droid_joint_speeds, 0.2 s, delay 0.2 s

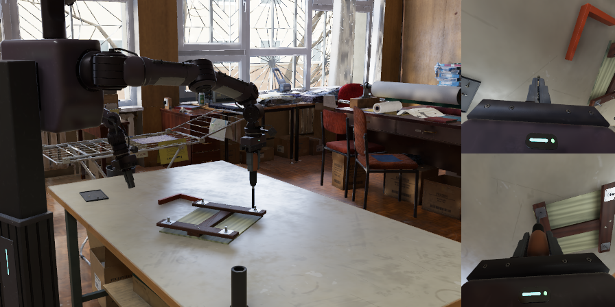R joints 87 23 -119 32 -70 24 14, 640 -347 196, 0 0 -100, -100 0 0, 34. L joints 72 41 -109 78 -45 8 -50, 500 171 75, 0 -35 -94, 4 -94 35, 2. Torso joints 838. Base. Camera -931 -1360 651, 80 57 -21, 58 -82 0

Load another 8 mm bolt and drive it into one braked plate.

[0.00, 0.00, 0.00, -0.01, 0.00, 0.00, 0.00, 0.99, 0.14, -0.21, -0.28, 0.08, 0.38, 0.09, -1.39, 1.00, 0.000, 0.000, 0.000, 0.00]
